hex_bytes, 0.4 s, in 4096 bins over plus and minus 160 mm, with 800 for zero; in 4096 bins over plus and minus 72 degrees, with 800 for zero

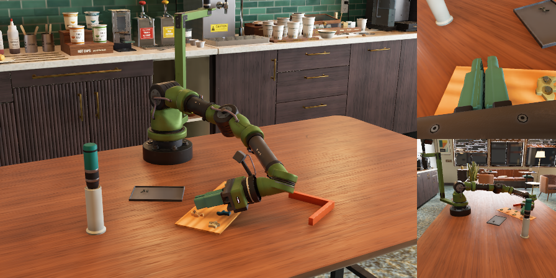R -23 559 1249, -93 32 16, 17 0 98, 6. Camera 605, 0 30 95, 100 0 0

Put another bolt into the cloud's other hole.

7D07FF8047FC80A803FFF
